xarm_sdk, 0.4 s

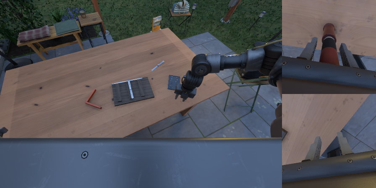R 450 -260 112, -1 0 -100, -34 -94 0, 40. L 143 557 131, 0 0 -100, 34 -94 0, 56. Base. Head 0 60. Camera 117 0 750, 50 0 -87, 0 -100 0
right.set_servo_cartesian([450.1, -259.7, 112.1, 179.9, 0.3, -19.9])
right.set_gripper_position(308)
left.set_servo_cartesian([142.7, 557.4, 130.6, -179.9, 0.2, 20.0])
left.set_gripper_position(433)
base.move(0.0, 0.0, 0.0)
head.move(-0.1, 60.0)

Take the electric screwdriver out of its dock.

right.set_servo_cartesian([450.2, -259.9, 111.9, 179.9, 0.3, -19.9])
left.set_servo_cartesian([143.2, 557.4, 129.8, -179.9, 0.1, 20.1])
left.set_gripper_position(124)
head.move(0.0, 60.0)
